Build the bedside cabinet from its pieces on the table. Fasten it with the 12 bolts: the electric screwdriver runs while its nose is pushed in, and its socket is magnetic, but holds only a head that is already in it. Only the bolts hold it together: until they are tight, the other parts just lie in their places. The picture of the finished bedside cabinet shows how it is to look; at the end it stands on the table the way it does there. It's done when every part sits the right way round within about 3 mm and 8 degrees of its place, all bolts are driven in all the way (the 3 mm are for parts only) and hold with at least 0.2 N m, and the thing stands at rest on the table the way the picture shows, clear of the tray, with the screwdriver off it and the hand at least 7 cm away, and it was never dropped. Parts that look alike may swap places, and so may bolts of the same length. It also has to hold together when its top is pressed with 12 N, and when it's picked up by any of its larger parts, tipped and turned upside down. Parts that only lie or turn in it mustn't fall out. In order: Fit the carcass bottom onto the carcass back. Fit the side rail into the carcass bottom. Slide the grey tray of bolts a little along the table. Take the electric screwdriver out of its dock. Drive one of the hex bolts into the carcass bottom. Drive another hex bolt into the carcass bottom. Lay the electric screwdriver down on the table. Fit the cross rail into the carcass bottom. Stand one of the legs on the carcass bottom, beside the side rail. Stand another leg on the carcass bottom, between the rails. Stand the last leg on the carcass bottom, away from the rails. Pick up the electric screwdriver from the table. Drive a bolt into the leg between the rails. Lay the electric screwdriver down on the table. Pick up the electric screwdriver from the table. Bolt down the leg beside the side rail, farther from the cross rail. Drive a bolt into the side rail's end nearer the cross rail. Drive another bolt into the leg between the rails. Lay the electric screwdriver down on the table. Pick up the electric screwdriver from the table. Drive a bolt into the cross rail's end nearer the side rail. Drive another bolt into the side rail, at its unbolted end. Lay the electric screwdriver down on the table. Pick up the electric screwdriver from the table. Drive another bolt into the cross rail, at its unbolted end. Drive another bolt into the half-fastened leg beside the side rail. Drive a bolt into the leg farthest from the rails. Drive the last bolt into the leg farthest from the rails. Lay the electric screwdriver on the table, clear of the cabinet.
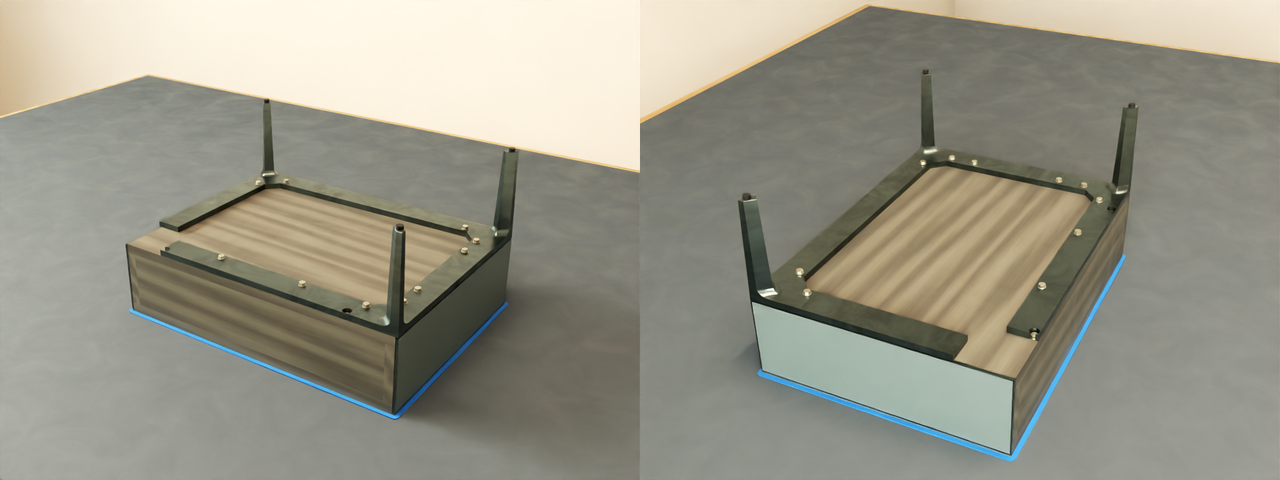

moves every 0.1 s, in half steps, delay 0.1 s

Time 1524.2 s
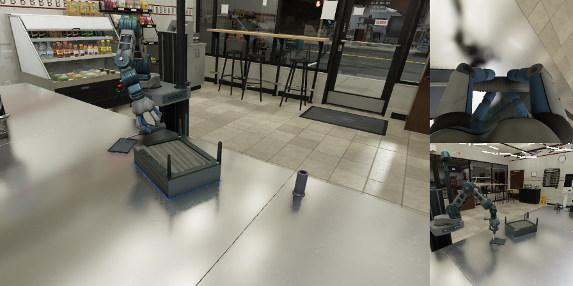C525 R432631574536593503572474436040t500470655i529500655m500529655r471500655e398520621

Rt501515494i467504481m507468482r527504486
R500498500t501515494i467504481m507468482r527504486
Rt501515494i467504481m507468482r527504486
Rt501515494i467504481m507468482r527504486
Rt501515494i467504481m507468482r527504486
Rt501515494i467504481m507468482r527504486
Rt501515494i467504481m507468482r527504486
Rt501515494i467504481m507468482r527504486
Rt501515494i467504481m507468482r527504486
Rt501515494i467504481m507468482r527504486
Rt501515494i467503481m507468482r527504486
R489498501499498498500t501515494i467503481m507468482r527504486
R462496501501496493500t501515494i467503481m507468482r527504486
R451500500502496490500t501515494i467503481m507468482r527504486
R468508498t501515494i467503481m507468482r527504486
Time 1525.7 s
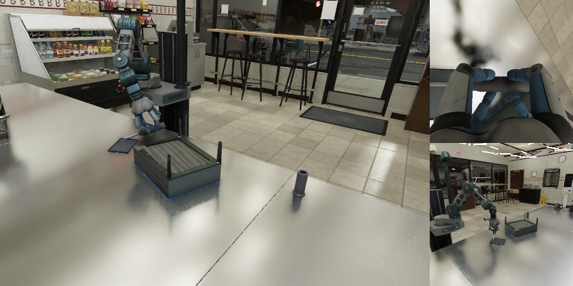C525 R429631575538592504573473437040t500470655i529500655m500529655r471500655e395520621

R493512495499504498500t501515494i467503481m507468482r527504486
R504506480500514500500t501515494i467503481m507468482r527504486
R501500470500522500500t501515494i467503480m507468481r527504486
R502500463500526500500t501515494i467503480m507468481r527504486
R505500469500522500500t501515494i467503480m507468481r527504486
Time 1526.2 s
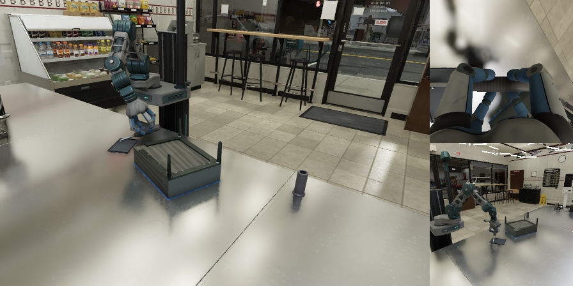C525 R425633570541591500565471430040t500470655i529500655m500529655r471500655e392523618

R502498481500512500500t501515494i467503481m507468482r527504486
R498498492t501515494i467503481m507468482r527504486
R498498496t501515494i467503480m507468481r527504486
R499496498499500498500t501515494i467503480m507468481r527504486
R501492502t501515494i467503480m507468481r527504486
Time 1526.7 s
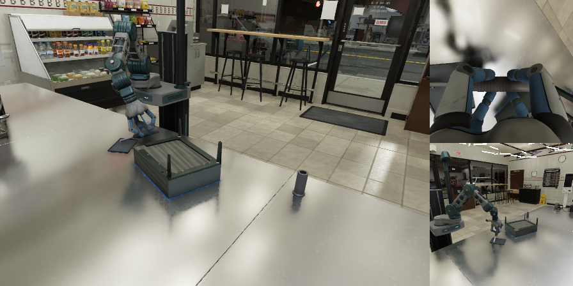C525 R426633566540592497559472425040t500470655i529500655m500529655r471500655e393524618

R504490503t501515494i467503481m507468482r527504486
R510488502499500503500t501515494i467503481m507468482r527504486
R520492495500500504500t501515494i467503481m507468482r527504486
R532500484501500506500t501515494i467503481m507468482r527504486
R533506477502500508500t501515494i467503481m507468482r527504486
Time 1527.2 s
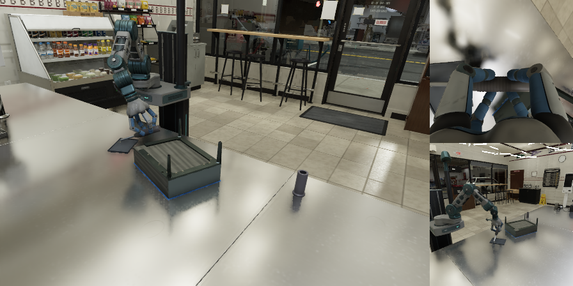C525 R428631565539592496559472425040t500470655i529500655m500529655r471500655e395523619

R522504485t501515494i467503481m507468482r527503486
Rt501515494i467503481m507468482r527503486
Rt501515494i467503481m507468482r527503486
Rt501515494i467503481m507468482r527503486
Rt501515494i467503481m507468482r527503486
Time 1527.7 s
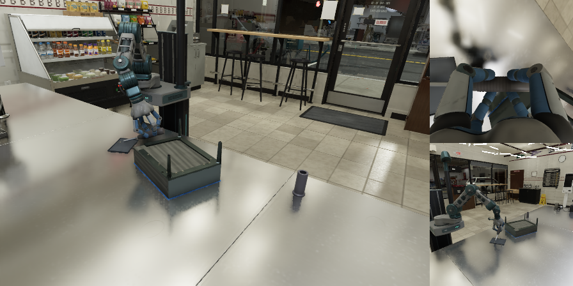C525 R432632562536593497560475424040t500470655i529500655m500529655r471500655e399525617

Rt501515494i467503481m507468482r527503486
R500496500t501515494i467503481m507468482r527503486
R503494501t501515494i467503481m507468482r527503486
R505492502t501515494i467503481m507468482r527503486
R506492504t501515494i467503481m507468482r527503486
Rt501515494i467503481m507468482r527503486
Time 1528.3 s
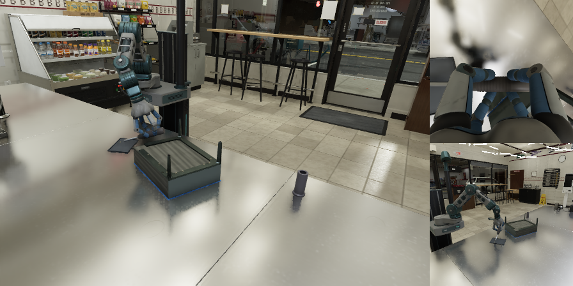C525 R433631562536593497560474424040t500470655i529500655m500529655r471500655e399524617

R500496500t501515494i467503481m507468482r527503486
Rt501515494i467503481m507468482r527503486
Rt501515494i467503481m507468482r527503486
Rt501515494i467503481m507468482r527503486
Rt501515494i467503481m507468482r527503486
Rt501515494i467503481m507468482r527503486
Rt501515494i467503481m507468482r527503486
Rt501515494i467503481m507468482r527503486
Rt501515494i467503481m507468482r527503486
Rt501515494i467503481m507468482r527503486
Rt501515494i467503481m507468482r527503486
Rt501515494i467503481m507468482r527503486
R490502503t501515494i467503481m507468482r527503486
R478508504t501515494i467503481m507468482r527503486
R476508505t501515494i467503481m507468482r527503486
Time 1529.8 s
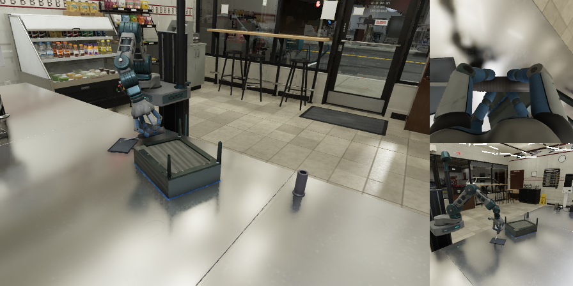C525 R431632563536593497560475424040t500470655i529500655m500529655r471500655e398524617

Rt501515494i467503481m507468482r527503486
Rt501515494i467503481m507468482r527503486
Rt501515494i467503481m507468482r527503486
Rt501515494i467503481m507468482r527503486
Rt501515494i467503481m507468482r527503486
Rt501515494i467503481m507468482r527503486
Rt501515494i467503481m507468482r527503486
Rt501515494i467503481m507468482r527503486
R498498501t501515494i467503481m507468482r527503486
R498504501t501515494i467503481m507468482r527503486
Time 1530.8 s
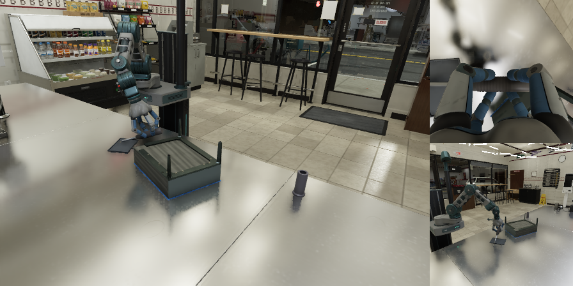C525 R430632563536593497560474424040t500470655i529500655m500529655r471500655e397524617

R498514501t501515494i467503481m507468482r527503486
R498512501t501515494i467503481m507468482r527503486
R498504501t501515494i467503480m507468482r527503486
Rt501515494i466503480m507468481r527503486
Rt501515494i467503480m507468481r527503486
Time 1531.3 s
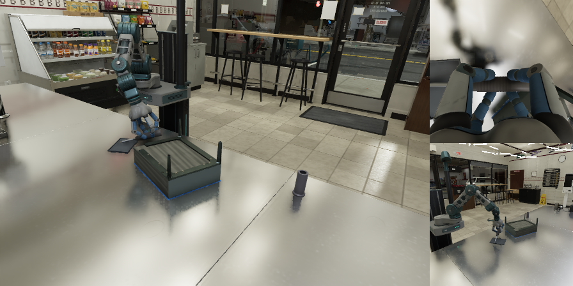C525 R429635563535594497560475424040t500470655i529500655m500529655r471500655e398525616

Rt501515494i467503480m507468482r527503486
Rt501515494i467503480m507468482r527503486
Rt501515494i467503480m507468482r527503486
Rt501515494i466503480m507468481r527503486
Rt501515494i466503480m507468481r527503486
Rt501515494i467503480m507468482r527503486
Rt501515494i467503480m507468482r527503486
Rt501515494i466503480m507468482r527503486
Rt501515494i466503480m507468481r527503486
Rt501515494i466503480m507468481r527503486
Rt501515494i466503480m507468482r527503486
Rt501515494i466503480m507468482r527503486
Rt501515494i466503480m507468482r527503486
R498498501t501515494i466503480m507468482r527503486
R496496502t501515494i466503480m507468482r527503486
R495496503t501515494i466503480m507468482r527503486
R494496501t501515494i466503480m507468482r527503486
R493496499499500498500t501515494i466503480m507468482r527503486
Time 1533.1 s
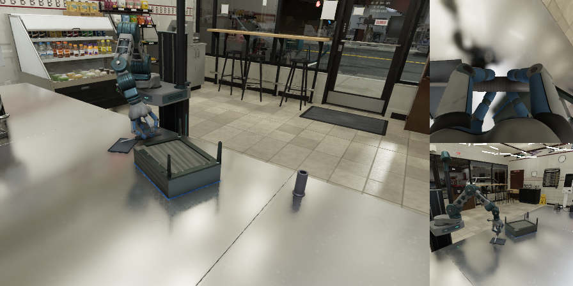C525 R429634564535593497560475424040t500470655i529500655m500529655r471500655e397525616

R493496499t501515494i467503480m507468482r527503486
R494496501499500498500t501515494i467503480m507468482r527503486
Rt501515494i466503480m507468482r527503486
Rt501515494i466503480m507468482r527503486
Rt501515494i466503480m507468482r527503486
Rt501515494i466503480m507468482r527503486
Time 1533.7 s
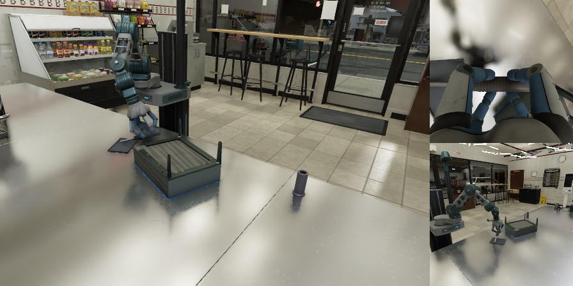C525 R428634564536593497560474424040t500470655i529500655m500529655r471500655e396524617

Rt501515494i466503480m507468482r527503486
Rt501515494i466503480m507468482r527503486
Rt501515494i466503480m507468482r527503486
Rt501515494i466503480m507468482r527503486
Rt501515494i466503480m507468482r527503486
Rt501515494i466503480m507468482r527503486
Rt501515494i466503480m507468482r527503486
Rt501515494i466503480m507468482r527503486
Rt501515494i466503480m507468482r527503486
Rt501515494i466503480m507468482r527503486
R500498500505498497500t501515494i466503480m507468482r527503486
R499498498512496496500t501515494i466503480m507468482r527503486
R498498496515494499500t501515494i466503480m507468482r527503486
R499498498515494499500t501515494i466503480m507468482r527503486
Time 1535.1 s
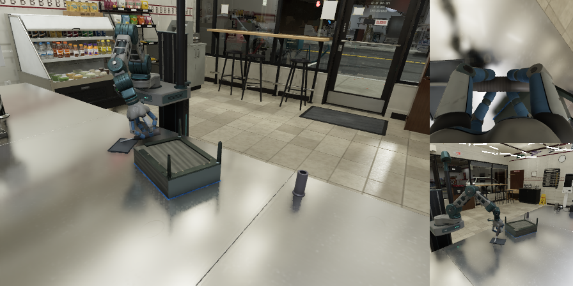C525 R427634563537593504562479424040t500470655i529500655m500529655r471500655e395528614

R500500500514494497500t501515494i466503480m507468482r527503486
R499500498517494498500t501515494i466503480m507468482r527503486
Rt501515494i466503480m507468482r527503486
R500500500504498500500t501515494i466503480m507468482r527503486
Rt501515494i466503480m507468482r527503486
